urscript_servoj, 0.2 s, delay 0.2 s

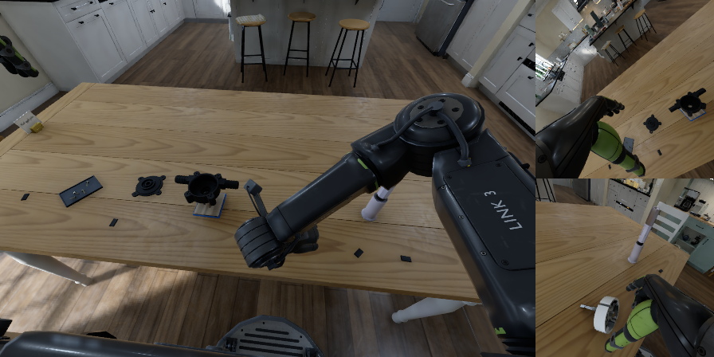R joints 95 -1 -119 118 -111 101 14, 355 -25 92, 29 13 -95, 41 -91 0, 67, tips 15 -9 124, 15 102 125, 6 44 74, -10 40 66, -21 39 60. L joints 7 98 36 104 98 -94 19, 365 445 446, 0 0 -100, -100 0 0, 96, tips 15 12 123, 21 -106 124, 4 -106 125, -13 -107 122, -28 -104 102. Torso joints 397. Base. Head 6 50. Camera 98 11 602, 64 6 -76, 10 -99 0
servoj([1.6608, -0.0204, -2.0769, 2.0624, -1.9290, 1.7654, 0.2478]) # right
rq_move(78) # right
set_thumb([0.015, -0.009, 0.124]) # right
set_index([0.015, 0.102, 0.125]) # right
set_middle([0.006, 0.044, 0.074]) # right
set_ring([-0.010, 0.040, 0.066]) # right
set_little([-0.021, 0.039, 0.060]) # right
servoj([0.1253, 1.7111, 0.6290, 1.8136, 1.7154, -1.6427, 0.3243]) # left
rq_move(0) # left
set_thumb([0.015, 0.012, 0.123]) # left
set_index([0.021, -0.106, 0.124]) # left
set_middle([0.004, -0.106, 0.125]) # left
set_ring([-0.013, -0.107, 0.122]) # left
set_little([-0.028, -0.104, 0.102]) # left
set_torso([0.397])
set_base([0.000, 0.000, 0.0000])
set_head([0.1023, 0.8659])

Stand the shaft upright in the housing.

servoj([1.5780, -0.0276, -2.1159, 1.9797, -2.0133, 1.7487, 0.2178]) # right
set_thumb([0.015, -0.008, 0.124]) # right
set_index([0.016, 0.102, 0.125]) # right
set_little([-0.021, 0.038, 0.060]) # right
servoj([0.1246, 1.7234, 0.6312, 1.8043, 1.7235, -1.6417, 0.3220]) # left
set_torso([0.393])
